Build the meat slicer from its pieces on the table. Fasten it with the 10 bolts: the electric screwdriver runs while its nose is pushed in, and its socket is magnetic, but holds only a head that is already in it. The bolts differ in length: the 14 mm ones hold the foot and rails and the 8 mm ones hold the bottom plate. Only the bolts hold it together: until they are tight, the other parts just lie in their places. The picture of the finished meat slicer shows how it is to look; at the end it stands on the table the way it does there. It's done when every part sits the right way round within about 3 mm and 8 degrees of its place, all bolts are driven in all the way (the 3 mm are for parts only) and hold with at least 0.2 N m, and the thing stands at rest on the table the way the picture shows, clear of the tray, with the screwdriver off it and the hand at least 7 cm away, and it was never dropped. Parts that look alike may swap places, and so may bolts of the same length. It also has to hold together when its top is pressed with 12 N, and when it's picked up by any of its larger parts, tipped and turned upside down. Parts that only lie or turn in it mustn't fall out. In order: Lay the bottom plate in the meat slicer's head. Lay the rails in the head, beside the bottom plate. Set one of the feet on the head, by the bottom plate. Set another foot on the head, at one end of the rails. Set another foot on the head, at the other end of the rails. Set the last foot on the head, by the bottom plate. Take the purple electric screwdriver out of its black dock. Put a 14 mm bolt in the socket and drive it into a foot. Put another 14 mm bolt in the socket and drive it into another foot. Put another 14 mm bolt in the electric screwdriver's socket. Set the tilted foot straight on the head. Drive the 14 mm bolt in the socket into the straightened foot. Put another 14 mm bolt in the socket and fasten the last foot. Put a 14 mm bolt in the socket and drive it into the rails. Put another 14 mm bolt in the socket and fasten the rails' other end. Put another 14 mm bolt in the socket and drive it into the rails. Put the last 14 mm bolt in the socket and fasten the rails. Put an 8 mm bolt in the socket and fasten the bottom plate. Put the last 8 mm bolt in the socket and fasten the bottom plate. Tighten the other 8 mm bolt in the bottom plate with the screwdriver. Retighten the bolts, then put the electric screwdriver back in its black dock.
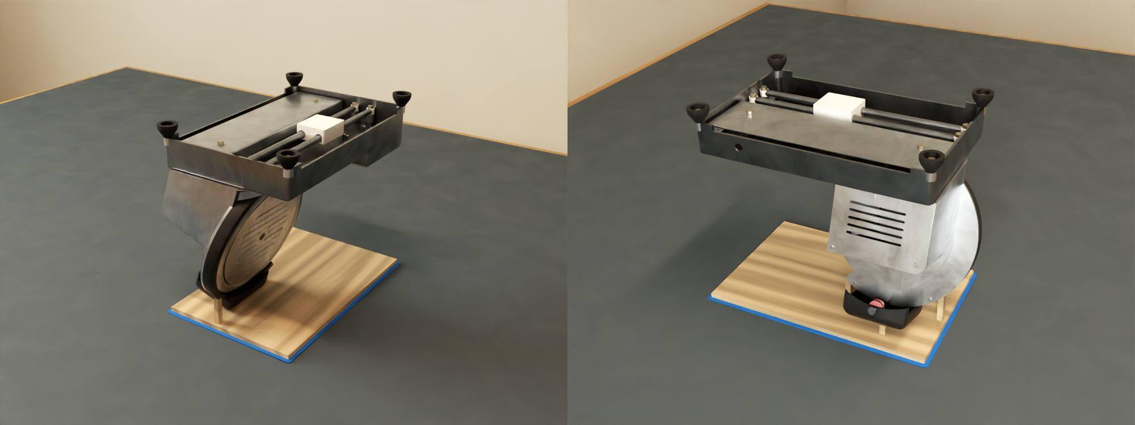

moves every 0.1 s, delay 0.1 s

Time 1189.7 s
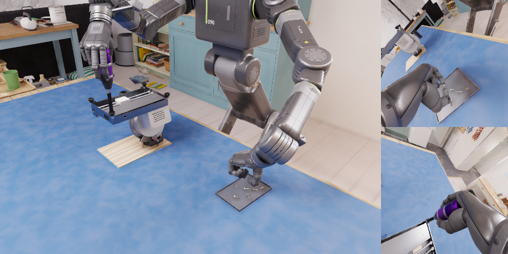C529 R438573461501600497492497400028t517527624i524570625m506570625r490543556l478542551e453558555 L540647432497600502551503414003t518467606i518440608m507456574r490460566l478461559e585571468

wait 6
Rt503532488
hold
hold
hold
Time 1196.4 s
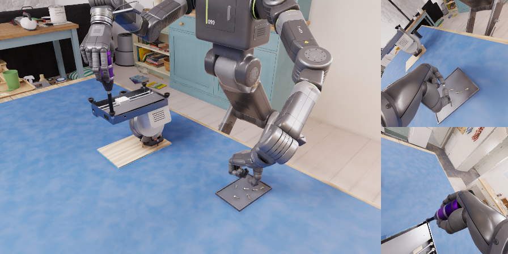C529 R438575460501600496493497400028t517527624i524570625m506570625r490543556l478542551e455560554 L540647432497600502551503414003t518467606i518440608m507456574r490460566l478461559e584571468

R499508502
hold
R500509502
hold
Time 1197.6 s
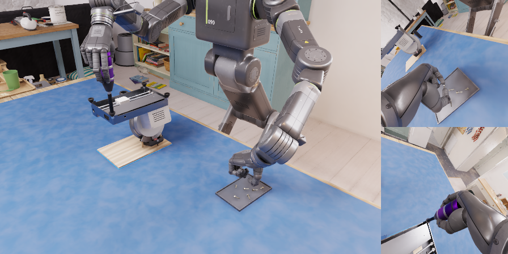C529 R438575460501600496493496400028t517527624i524570625m507570625r490543556l478542551e455560554 L540647432497600502551503414003t518467606i518440608m507456574r490460566l478461559e584571468

hold
hold
R499509502
hold
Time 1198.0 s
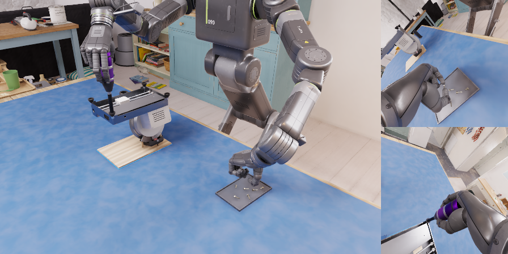C529 R438575460501600496493496400028t517527624i524570625m507570625r490543556l478542551e455560554 L540647432497600502551503414003t518467606i518440608m507456574r490460566l478461559e584571468

hold
hold
hold
R499509502
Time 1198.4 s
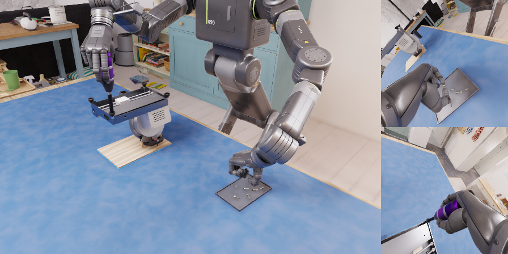C529 R438576460501600496493496400028t517527624i524570625m507570625r490543556l478542551e455560554 L540647432497600502551503414003t518467606i518440608m507456574r490460566l478461559e584571468

hold
hold
R499509502
hold
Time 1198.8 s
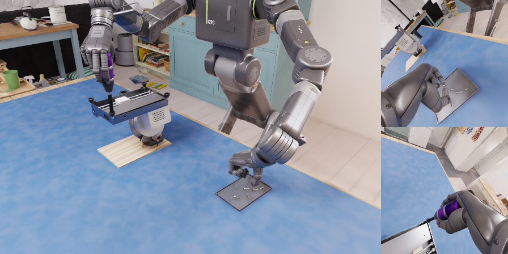C529 R438576460501600496493496400028t517527624i524570625m507570625r490543556l478542551e455561554 L540647432497600502551503414003t518467606i518440608m507456574r490460566l478461559e584571468

hold
R499509502
hold
hold
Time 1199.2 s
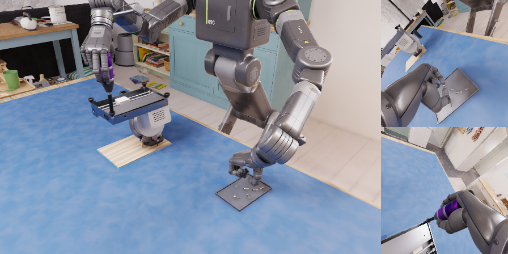C529 R438576460501600496493496400028t517527624i524570625m507569625r490543556l478542551e455561554 L540647432497600502551503414003t518467606i518440608m507456574r490460566l478461559e584571468

R499509502
hold
R499509502
hold
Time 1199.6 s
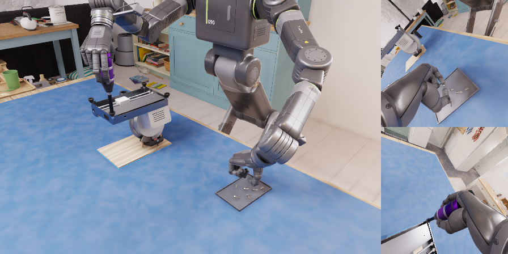C529 R438576460501600496493496400028t517527624i524570625m507569625r490543556l478542551e455561555 L540647432497600502551503414003t518467606i518440608m507456574r490460566l478461559e584571468

hold
R499509502t509532488
Rt513533488m498481493
R498510502t509533487m498482493
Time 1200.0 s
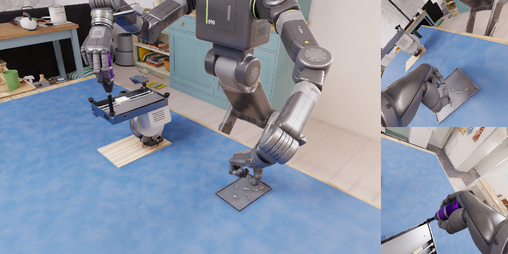C529 R438576460501600496493496400028t514527624i525569624m507571625r490543556l478542551e455561555 L540647432497600502551503414003t518467606i518440608m507456574r490460566l478461559e584571468

Ri497485496
Rt504533487m500484494
Rm500485494
hold
